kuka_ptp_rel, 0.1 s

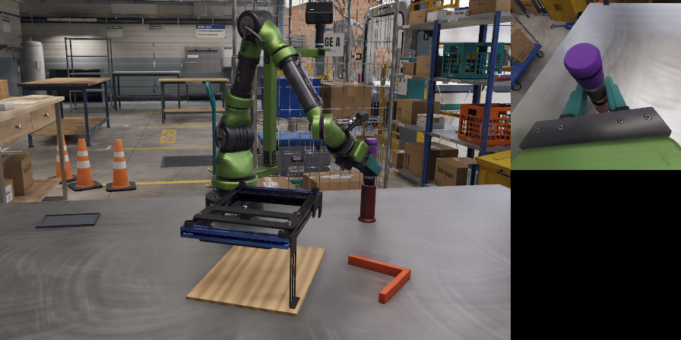R joints 20 14 16 133 59 60 27, 344 147 145, 24 78 -57, 96 -29 0, 36. Camera 859 -1052 431, -58 78 -22, 80 60 0

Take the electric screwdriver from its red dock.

PTP_REL {A1 0.03, A2 -0.73, A3 -0.08, A4 -0.25, A5 -0.77, A6 0.56, A7 0.93}
GRIP(0.0)
